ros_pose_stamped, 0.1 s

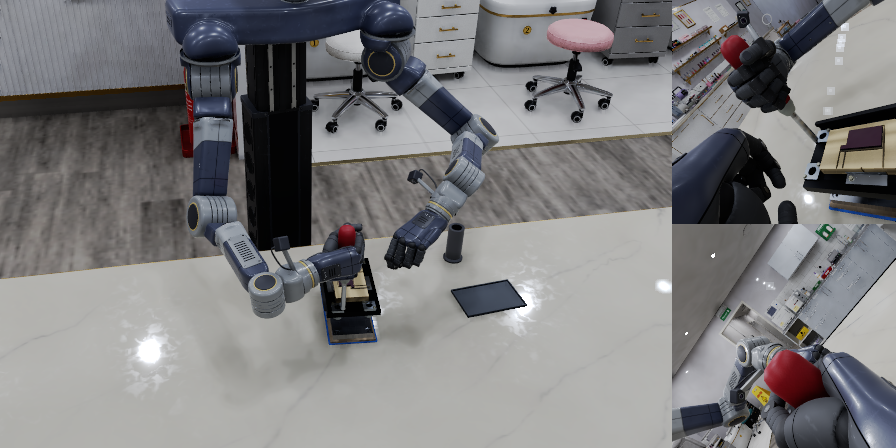R 453 -24 249, -77 63 8, 63 77 8, 0, tips 35 63 103, 20 36 71, 6 36 68, -9 32 63, -22 31 60. L 494 67 152, 11 -26 -96, -36 89 -29, 5, tips 18 -33 107, 18 -62 108, 6 -43 74, -10 -40 66, -21 -39 59. Base. Camera 1620 -558 1149, -76 32 -57, 38 93 2
right_pose: {position: {x: 0.4529, y: -0.0241, z: 0.2491}, orientation: {x: -0.201, y: -0.648, z: -0.274, w: 0.682}}
right_gripper: {position: 0.0000}
right_thumb: {thumb_x: 0.0350, thumb_y: 0.0625, thumb_z: 0.1030}
right_index: {index_x: 0.0195, index_y: 0.0358, index_z: 0.0706}
right_middle: {middle_x: 0.0055, middle_y: 0.0365, middle_z: 0.0683}
right_ring: {ring_x: -0.0092, ring_y: 0.0324, ring_z: 0.0630}
right_little: {little_x: -0.0217, little_y: 0.0314, little_z: 0.0602}
left_pose: {position: {x: 0.4942, y: 0.0671, z: 0.1520}, orientation: {x: -0.189, y: 0.971, z: -0.141, w: 0.029}}
left_gripper: {position: 0.0047}
left_thumb: {thumb_x: 0.0181, thumb_y: -0.0328, thumb_z: 0.1066}
left_index: {index_x: 0.0180, index_y: -0.0618, index_z: 0.1083}
left_middle: {middle_x: 0.0065, middle_y: -0.0432, middle_z: 0.0743}
left_ring: {ring_x: -0.0099, ring_y: -0.0401, ring_z: 0.0662}
left_little: {little_x: -0.0213, little_y: -0.0389, little_z: 0.0594}
base: {forward: 0.0000, left: 0.0000, turn_left: 0.000}

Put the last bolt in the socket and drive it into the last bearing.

right_pose: {position: {x: 0.4536, y: -0.0239, z: 0.2440}, orientation: {x: -0.199, y: -0.641, z: -0.275, w: 0.688}}
right_thumb: {thumb_x: 0.0340, thumb_y: 0.0645, thumb_z: 0.1021}
right_index: {index_x: 0.0216, index_y: 0.0458, index_z: 0.0555}
right_middle: {middle_x: 0.0050, middle_y: 0.0454, middle_z: 0.0562}
right_ring: {ring_x: -0.0105, ring_y: 0.0435, ring_z: 0.0545}
right_little: {little_x: -0.0214, little_y: 0.0409, little_z: 0.0486}
left_pose: {position: {x: 0.4946, y: 0.0670, z: 0.1519}, orientation: {x: -0.189, y: 0.971, z: -0.141, w: 0.028}}
left_gripper: {position: 0.0048}
left_thumb: {thumb_x: 0.0181, thumb_y: -0.0329, thumb_z: 0.1066}
left_index: {index_x: 0.0180, index_y: -0.0617, index_z: 0.1082}
left_middle: {middle_x: 0.0065, middle_y: -0.0433, middle_z: 0.0745}
left_ring: {ring_x: -0.0103, ring_y: -0.0400, ring_z: 0.0658}
left_little: {little_x: -0.0211, little_y: -0.0389, little_z: 0.0595}
base: {forward: 0.0000, left: 0.0002, turn_left: 0.000}
